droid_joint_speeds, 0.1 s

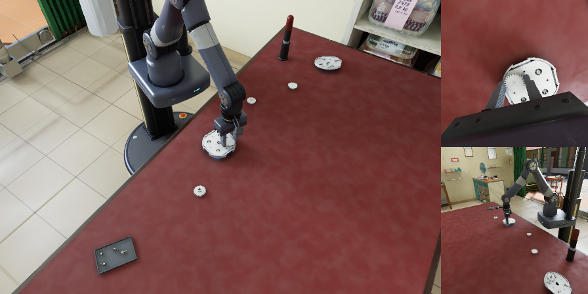R joints -5 42 91 -3 46 7, 513 31 42, 2 -3 -100, 0 -100 3, 41. Torso joints 430. Base. Camera 1134 -415 966, -52 34 -78, 55 84 0

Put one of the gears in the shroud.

[0.01, 0.01, -0.02, 0.00, 0.01, -0.01, 0.72, 0.000, 0.000, 0.000, 0.00]
